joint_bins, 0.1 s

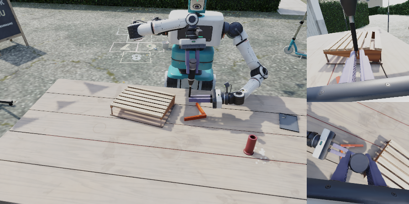R joints 101 17 -75 106 -95 99 -106, 439 3 277, 34 9 -94, 26 -96 0, 36. L joints 26 37 -43 90 -51 57 -89, 434 11 100, 0 -99 -11, -100 0 0, 10. Torso joints 316. Base. Camera 1634 -20 875, -82 -13 -56, -15 99 0

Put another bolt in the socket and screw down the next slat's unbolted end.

130 128 129 126 130 129 127 40 127 130 129 128 129 130 127 32 128 128 128 128
